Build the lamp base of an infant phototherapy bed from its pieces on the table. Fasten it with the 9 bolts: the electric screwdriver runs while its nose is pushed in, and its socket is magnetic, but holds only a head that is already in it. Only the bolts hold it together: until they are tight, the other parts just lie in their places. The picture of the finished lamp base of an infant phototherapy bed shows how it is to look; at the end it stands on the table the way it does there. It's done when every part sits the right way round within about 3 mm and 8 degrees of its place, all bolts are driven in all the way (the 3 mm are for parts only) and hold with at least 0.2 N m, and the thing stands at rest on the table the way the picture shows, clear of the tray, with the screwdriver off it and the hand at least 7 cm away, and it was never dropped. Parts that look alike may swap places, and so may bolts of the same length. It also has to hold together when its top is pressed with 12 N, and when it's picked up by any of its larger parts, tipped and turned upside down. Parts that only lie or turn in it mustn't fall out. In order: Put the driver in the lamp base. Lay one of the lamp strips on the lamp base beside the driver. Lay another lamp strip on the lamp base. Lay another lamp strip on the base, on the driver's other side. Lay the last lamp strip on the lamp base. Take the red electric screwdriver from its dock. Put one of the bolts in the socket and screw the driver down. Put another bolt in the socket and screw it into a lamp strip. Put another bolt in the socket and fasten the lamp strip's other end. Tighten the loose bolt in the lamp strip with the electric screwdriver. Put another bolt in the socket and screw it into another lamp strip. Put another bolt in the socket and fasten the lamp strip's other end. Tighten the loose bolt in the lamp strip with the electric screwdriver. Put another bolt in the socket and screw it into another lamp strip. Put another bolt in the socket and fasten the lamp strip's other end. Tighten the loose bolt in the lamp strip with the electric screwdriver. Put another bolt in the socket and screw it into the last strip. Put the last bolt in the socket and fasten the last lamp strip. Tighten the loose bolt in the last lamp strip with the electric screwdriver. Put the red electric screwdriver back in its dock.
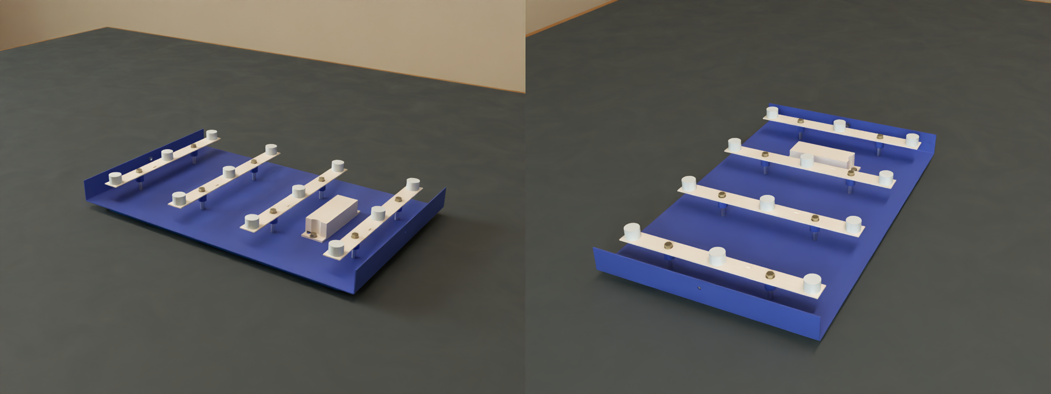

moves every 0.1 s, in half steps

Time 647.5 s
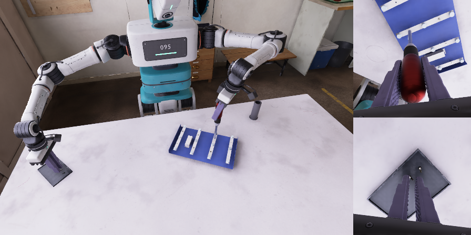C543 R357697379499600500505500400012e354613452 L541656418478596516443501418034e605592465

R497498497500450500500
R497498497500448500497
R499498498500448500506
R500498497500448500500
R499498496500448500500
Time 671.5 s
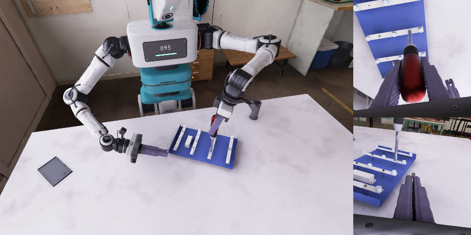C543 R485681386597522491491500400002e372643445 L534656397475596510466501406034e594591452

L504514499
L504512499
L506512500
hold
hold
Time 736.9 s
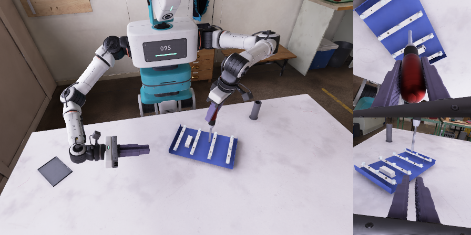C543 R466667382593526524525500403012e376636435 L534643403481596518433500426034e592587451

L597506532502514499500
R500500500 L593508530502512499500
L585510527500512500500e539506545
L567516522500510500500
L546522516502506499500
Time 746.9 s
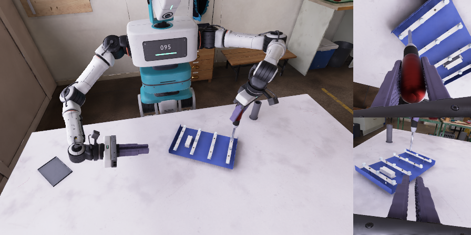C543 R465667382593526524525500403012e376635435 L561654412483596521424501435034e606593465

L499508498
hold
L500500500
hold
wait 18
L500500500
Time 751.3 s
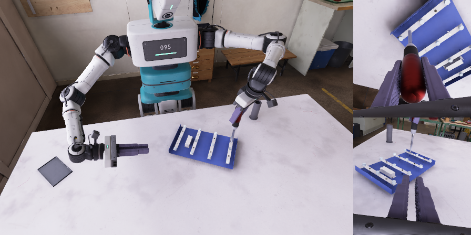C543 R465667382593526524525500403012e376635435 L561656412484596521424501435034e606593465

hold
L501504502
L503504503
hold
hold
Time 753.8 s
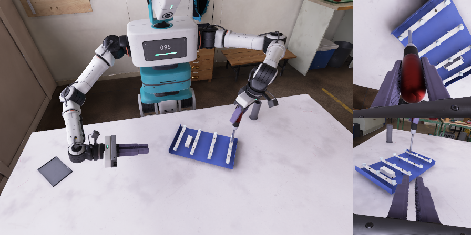C543 R465667382593526524525500403012e376635435 L562656412483596520424500435034e606594466

L500506497
L502508496
L502508496
L502510496
hold
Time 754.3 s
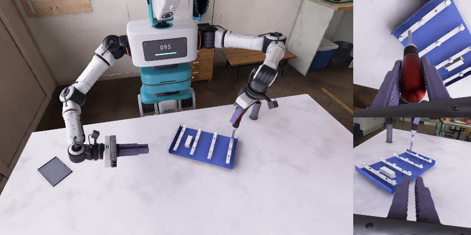C543 R465666382593526524525500403012e376635435 L561656412483596522424501435034e605594465

L503508497
hold
hold
hold
L500510497
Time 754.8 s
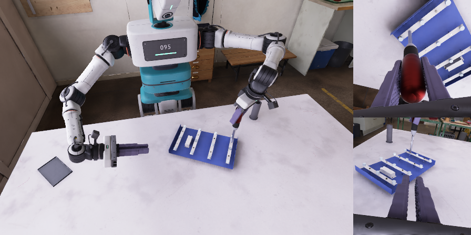C543 R465666382593526524525500403012e376635435 L562656411483596522424501435034e605594465

hold
hold
hold
hold
hold
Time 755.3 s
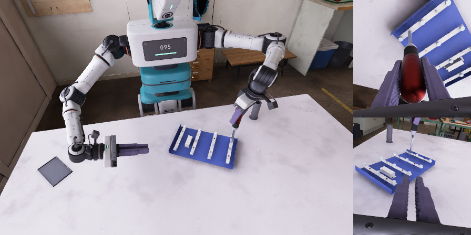C543 R465666382593526524525500403012e376635435 L561657411483596522424501435034e605594465

L503510497
hold
hold
hold
hold
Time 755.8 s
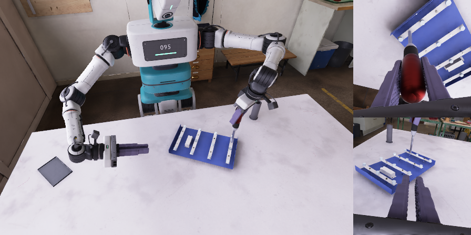C543 R465666382593526524525500403012e376635435 L562657411483596522424501435034e605594465

hold
hold
hold
hold
hold
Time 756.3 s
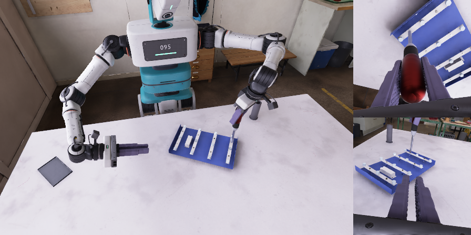C543 R465666382593526524525500403012e376635435 L562657411483596522424501435034e605594465

hold
hold
L503508497
hold
hold
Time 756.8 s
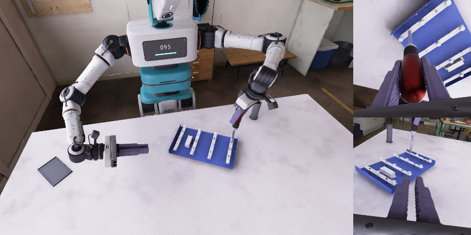C543 R465666382593526524525500403012e376635435 L562657411483596522424501435034e605594465

hold
hold
hold
hold
hold
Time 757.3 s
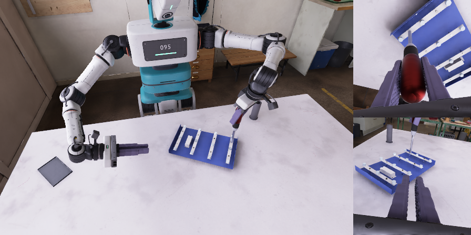C543 R465666382593526524525500403012e376635435 L562657411483596522424501435034e606594465

hold
hold
hold
L502504499
L502502499
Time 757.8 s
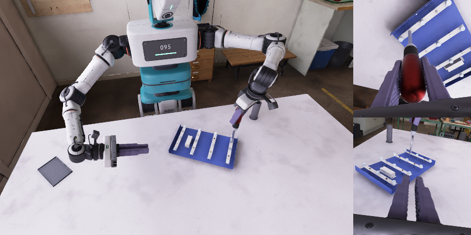C543 R465666382593526524525500403012e376635435 L562657412483596522424501435034e606594465

L500498500
L498496501
hold
L500496500
hold
hold
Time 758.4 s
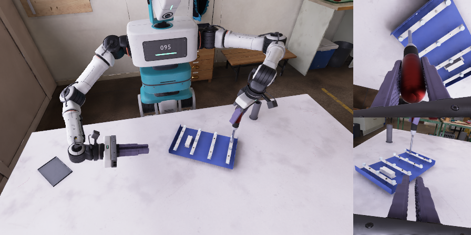C543 R465666382593526524525500403012e376635435 L561657412483596521424501435034e606594465

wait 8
L500494500
L500490500
L498484494500498500500
L492478485500494500500
L487476466500488500500
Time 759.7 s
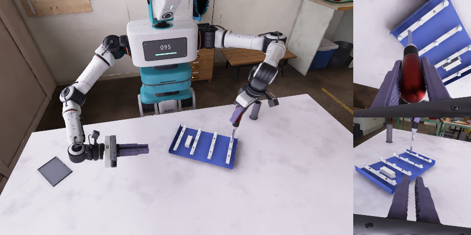C543 R465667382593526524525500403012e376635435 L561654410483596521425501434034e605593464

L478478442500480500500
L474484430500476500500
L472494431499476498500
L475500444497480500500
L483504465497486500500
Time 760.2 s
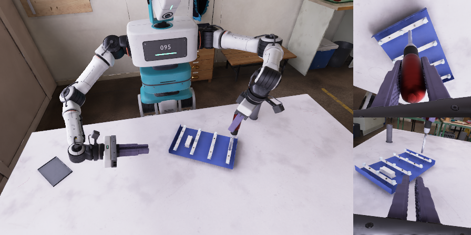C543 R465667382593526524525500403012e376635435 L555650395479596517439501421034e595591452

L491502481498492501500
L498500494500496500500
hold
hold
hold
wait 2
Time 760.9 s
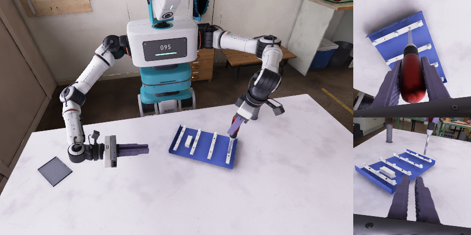C543 R465667382593526524525500403012e376635435 L553651391478596516443501418034e594592451

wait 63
L500500500
L502502499
L503506497
L503510497
L503512497e500498500
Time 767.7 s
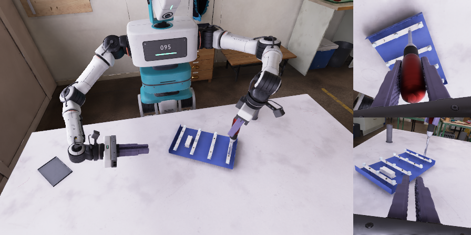C543 R465667382593526524525500403012e376635435 L554653391478596516443501418034e594592451

L502512499
L500510500
L501510502
L502508499
L502508499
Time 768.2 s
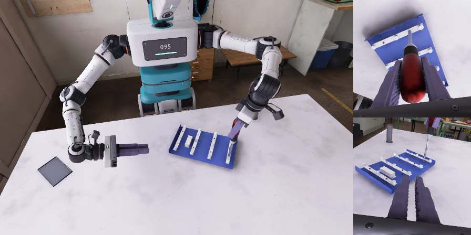C543 R465666382593526524525500403012e377634435 L554656390478596516443501418034e594593451

L503512497
L505514496
hold
L503512497
L504510499
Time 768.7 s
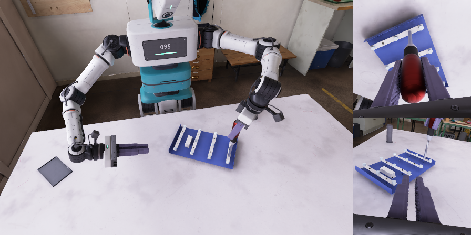C543 R465666382593526524525500403012e377634435 L554657390478596516443501418034e593593450

hold
hold
hold
hold
hold
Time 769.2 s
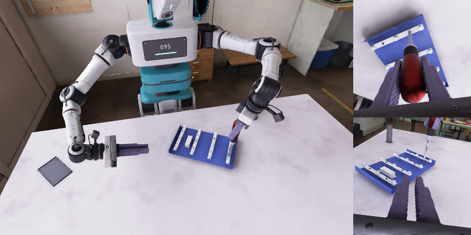C543 R465666382593526524525500403012e377634435 L554657390477596516443501418034e594594451

L503510497
hold
hold
hold
hold
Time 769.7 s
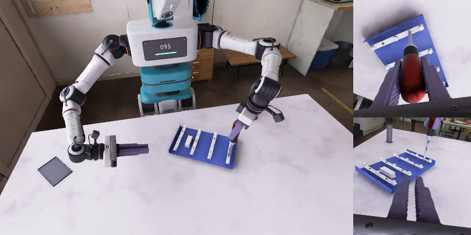C543 R465666382593526524525500403012e377634435 L554657390478596516443501418034e593594450

hold
hold
hold
hold
hold
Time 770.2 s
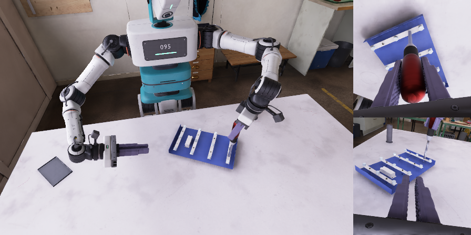C543 R465666382593526524525500403012e377634435 L554657390478596516443501418034e593594450

hold
hold
hold
hold
hold
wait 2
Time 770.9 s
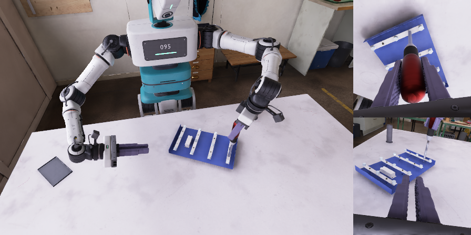C543 R465666382593526524525500403012e377634435 L554657390477596516443501418034e593594450

L503506500
L503502500
L501498502
L500498500
L500498500
L500496500
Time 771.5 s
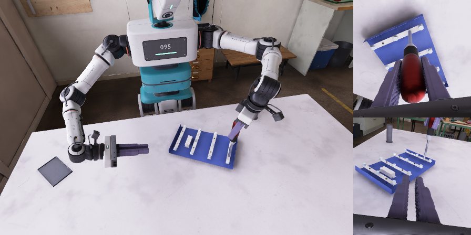C543 R465667382593526524525500403012e377635435 L554657390478596516443501418034e594593451

hold
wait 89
L500494500
L500490500
L502480506
L508472515
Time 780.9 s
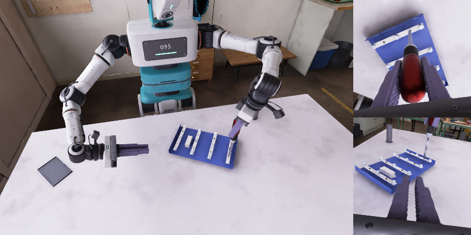C543 R465667382593526524525500403012e377634435 L554654391478596515443501418034e594592451

L519466528
L532462546
L544464563
L553468576
L555470582502496499500
